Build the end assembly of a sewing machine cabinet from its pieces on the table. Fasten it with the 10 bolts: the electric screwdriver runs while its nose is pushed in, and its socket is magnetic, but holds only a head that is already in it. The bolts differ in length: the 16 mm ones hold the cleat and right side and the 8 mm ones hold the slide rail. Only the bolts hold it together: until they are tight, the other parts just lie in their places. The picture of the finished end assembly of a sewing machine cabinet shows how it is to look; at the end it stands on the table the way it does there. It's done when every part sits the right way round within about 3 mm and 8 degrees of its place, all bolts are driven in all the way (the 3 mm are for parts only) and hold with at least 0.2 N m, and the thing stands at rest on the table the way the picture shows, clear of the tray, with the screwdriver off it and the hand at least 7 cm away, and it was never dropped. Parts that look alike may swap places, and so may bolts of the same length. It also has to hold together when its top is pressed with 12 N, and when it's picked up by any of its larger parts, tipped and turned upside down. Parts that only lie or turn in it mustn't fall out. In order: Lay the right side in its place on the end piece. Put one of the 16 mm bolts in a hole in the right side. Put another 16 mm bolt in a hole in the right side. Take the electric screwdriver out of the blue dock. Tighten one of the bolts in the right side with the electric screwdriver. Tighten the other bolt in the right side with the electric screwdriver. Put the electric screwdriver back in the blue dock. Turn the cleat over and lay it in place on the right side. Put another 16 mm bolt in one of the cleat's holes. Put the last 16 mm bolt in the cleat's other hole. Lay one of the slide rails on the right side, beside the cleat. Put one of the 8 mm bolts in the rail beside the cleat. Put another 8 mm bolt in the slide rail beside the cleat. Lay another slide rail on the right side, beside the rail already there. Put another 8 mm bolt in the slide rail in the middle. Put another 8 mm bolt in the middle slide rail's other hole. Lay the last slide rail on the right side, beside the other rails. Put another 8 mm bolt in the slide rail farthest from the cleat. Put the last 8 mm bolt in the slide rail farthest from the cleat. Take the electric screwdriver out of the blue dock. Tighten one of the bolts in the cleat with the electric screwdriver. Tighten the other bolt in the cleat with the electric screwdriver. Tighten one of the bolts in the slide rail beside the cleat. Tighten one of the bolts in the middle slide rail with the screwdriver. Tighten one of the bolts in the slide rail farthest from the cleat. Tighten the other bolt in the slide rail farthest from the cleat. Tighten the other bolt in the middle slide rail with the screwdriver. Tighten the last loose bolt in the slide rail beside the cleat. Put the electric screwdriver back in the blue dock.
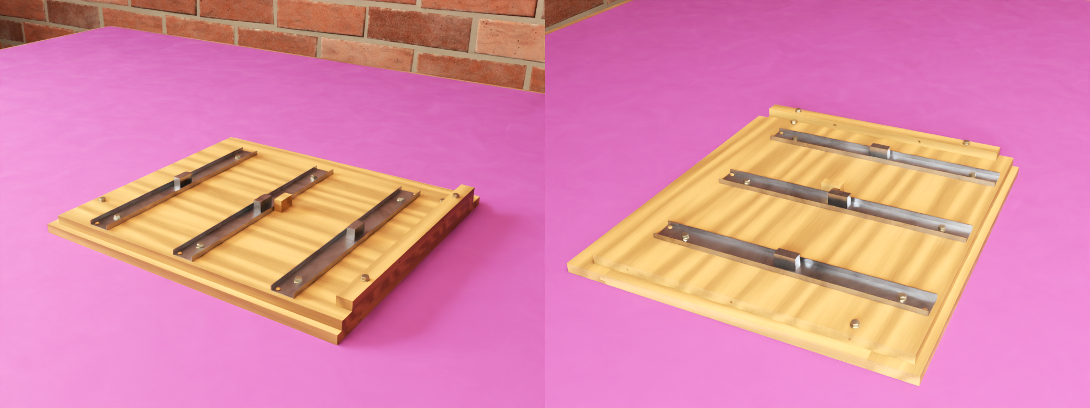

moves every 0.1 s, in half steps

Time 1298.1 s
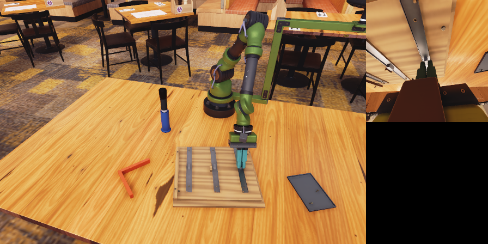C538 R547675403498592460600501498007e559564476

hold
hold
hold
hold
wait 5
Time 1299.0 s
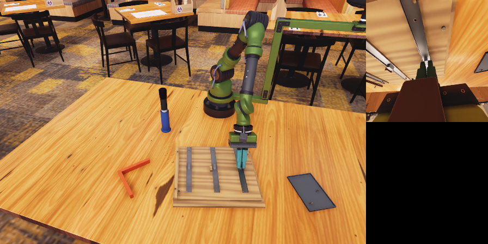C538 R547675403498592460600501498007e559564476

hold
hold
hold
R500500500500500500514
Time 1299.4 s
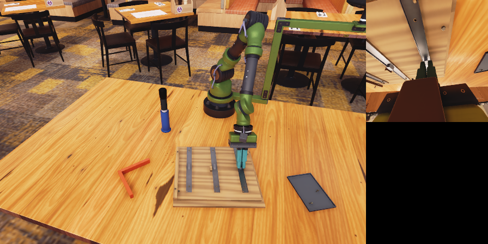C538 R547675403498592460600501498007e559564476

R500500500500500500508
hold
hold
hold
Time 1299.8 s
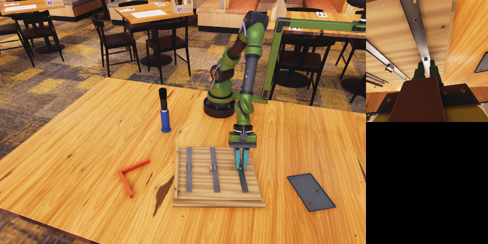C538 R547675403498592460600501498015e559564476

hold
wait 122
R500498500
R500494500
R503486499500498500500
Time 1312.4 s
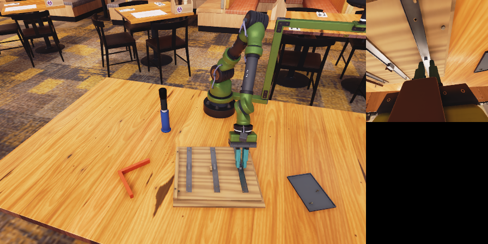C538 R547675403498592460600501498015e560563476

R505480499500496500507
R514476492503486499500
R526474483504474500500
R539478472505462499500
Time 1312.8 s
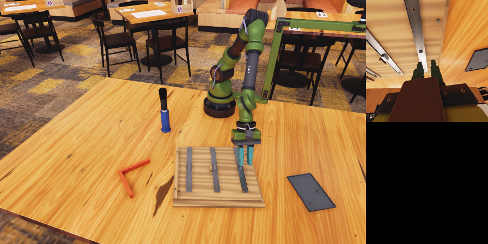C538 R551669401503592462599501512022e560562478

R552484465506452497500
R560490460507446495500
R562494460506442494500
R565494459503442490500
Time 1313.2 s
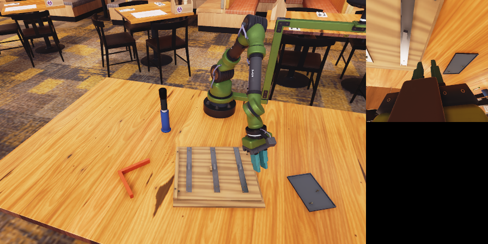C538 R563667393520594471587496550022e558566472

R566496457502442485500
R567500455498444480500
R567506455494446478500
R571508453492448474500
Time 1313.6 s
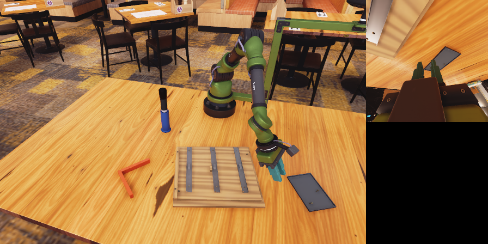C538 R578668383543589483558488580022e553573460

R573510454488450472500
R575514453481454468500
R575518453478458466500
R569518456475464467500
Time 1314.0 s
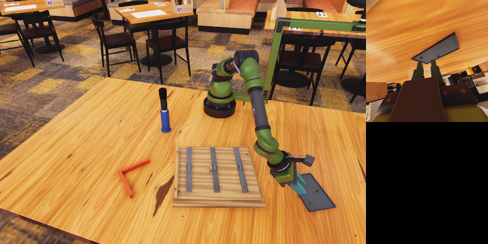C538 R594671373566575490525490596022e548588448

R561518461476470470500
R546514471481478477500
R532510481487488483500
R518506489492494491500
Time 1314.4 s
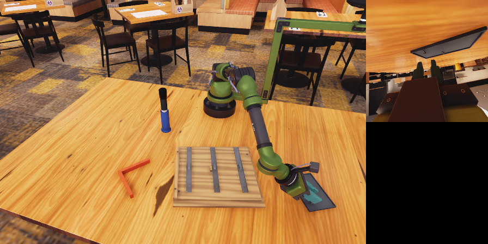C538 R602673368578562492511500599022e546601441

hold
hold
hold
hold
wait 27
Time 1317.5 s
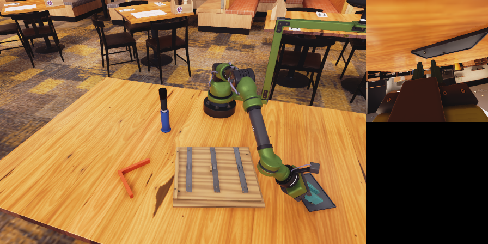C538 R603673368578562492510501599022e546602440

R500502500500498500491
R500506500500496500500
R499510502500490500500
R499514502500486500500
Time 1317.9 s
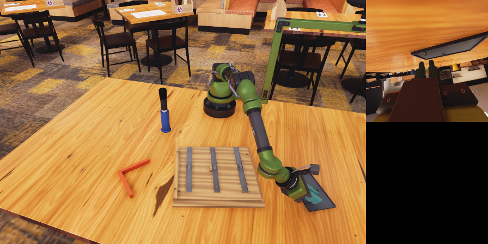C538 R603675368578562496505501600013e546604440

R499516502500484500500
R502518501501488498500
R500518500501492498500
R500516500
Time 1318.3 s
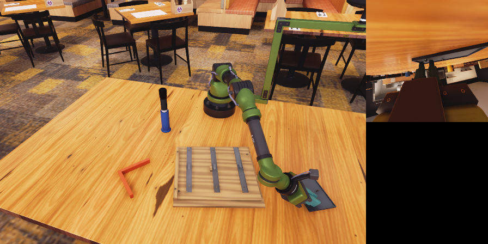C538 R603679368579562502497500600013e546612437

R500510500
R500506500
hold
R500502500500500500487
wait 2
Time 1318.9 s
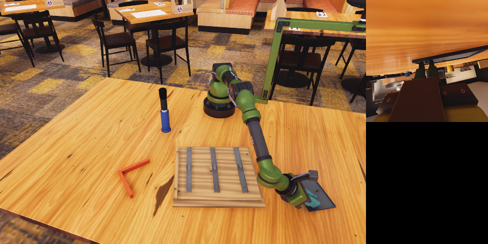C538 R603679368579561502497501600013e546613437

hold
hold
hold
hold
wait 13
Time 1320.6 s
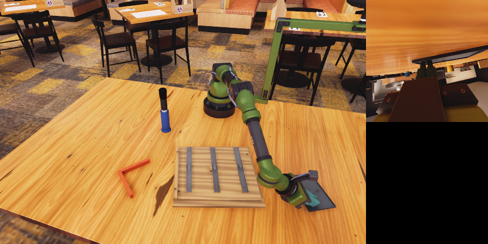C538 R603679368579561502497501600006e546613437

hold
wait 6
Re488500500
Re478502499
Re474504497
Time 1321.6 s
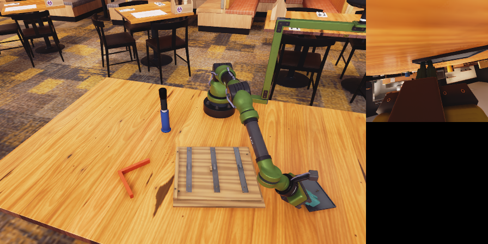C538 R603679368579562502497501600006e544614437

Re476506498
Re476508498
Re478508499
R500500500
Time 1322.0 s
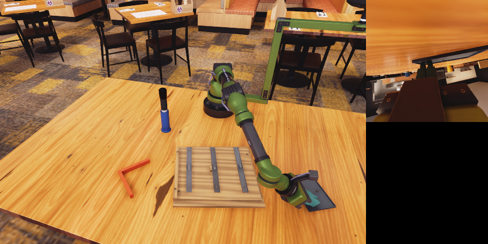C538 R603679368579561502497501600006e539615436

R500494500
R497480501499504502500
R497464501500508500500
R493446500500520500500
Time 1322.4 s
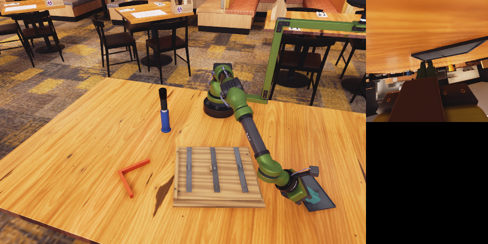C538 R602674368579562499501500600006e537611437

R490430501500532500500e471404534
R484420504500546500500
R480420507500556500500
R477428508500562500500
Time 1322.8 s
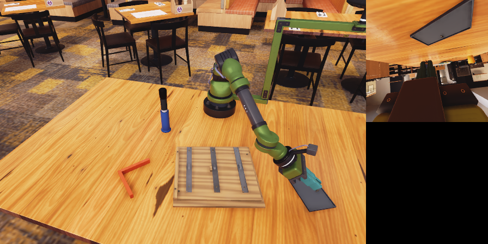C538 R599658369573562470537501593006e532588447

R477438508502564501500
R477448508502564501500
R478454506500562500500
R477464508500562500500
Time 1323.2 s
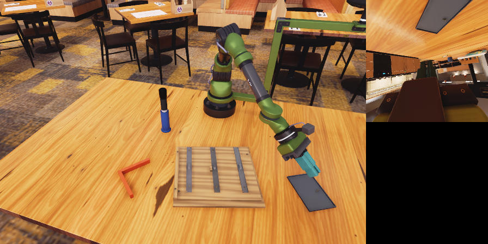C538 R594647371552562441575500567006e534571462

R475472507500564500500
R475480507500564500500e543470538
R475488507499564502500
R478496506499564502500
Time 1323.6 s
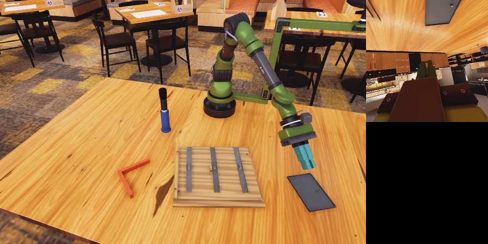C538 R589643372520561424597501526006e542564470

R475506507502566501500
R475514507500564500500
R475524507500564500500
R474534506499564502500
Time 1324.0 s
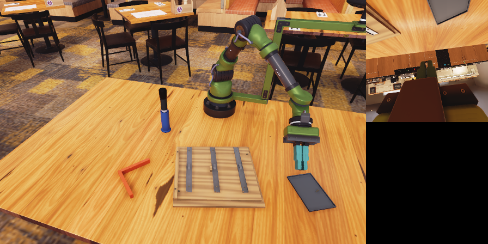C538 R583647374483562423598500479006e552566469

R475540507499564502500
R475548507500564500500
R475556507500564500500e550566453
R477566508500564500500
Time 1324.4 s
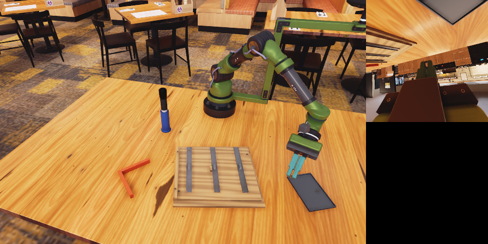C538 R578658375450562439577501437006e563577460

R477574508500562500500
R480578507500558500500
R483578506499550502500
R488566505499534502500
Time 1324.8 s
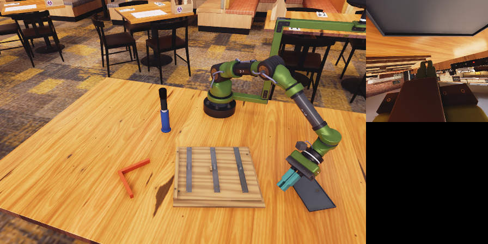C538 R574674377430561464547501412006e573596451

R492550502500520500500
R496530502
R497516501
R500506500500500500500
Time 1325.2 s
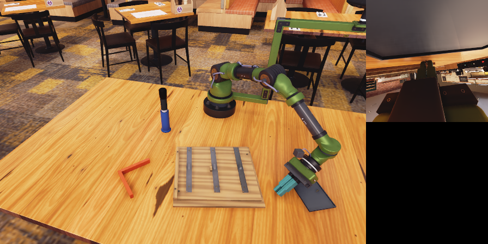C538 R573680377428562468541501409006e575604449

hold
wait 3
R500500500500500500516
hold
hold
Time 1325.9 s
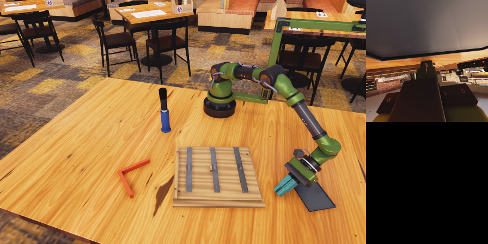C538 R573680377428562468541501409013e575604449

hold
hold
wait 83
R500498500500500496500
R500498500504500489500
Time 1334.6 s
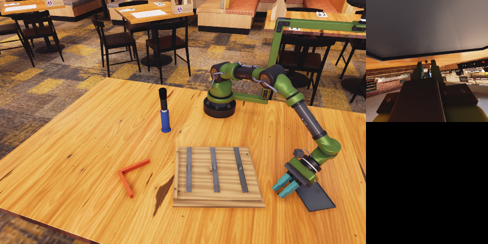C538 R573680377429563468541500409022e575604449

R498500499511500476500
R498504499517500466500
R498504499519500458500
R497506501521500455500
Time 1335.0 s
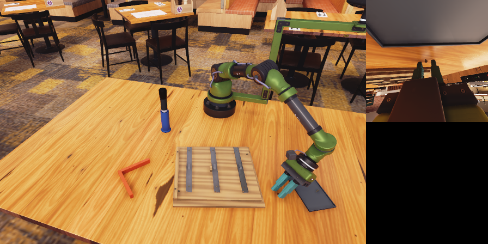C538 R573680377445580476541501409022e565598447

R498506499522500453500
R500506500522500453500e418494483
R500506500521500452500
R498506499521500452500
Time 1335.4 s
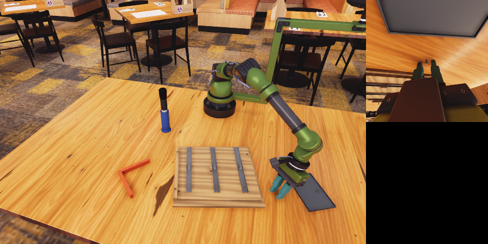C538 R573682377476597490542501409022e548596443

R498504499521498455500
R498500499519498458500
R498500499514500467500
R498500499510500478500
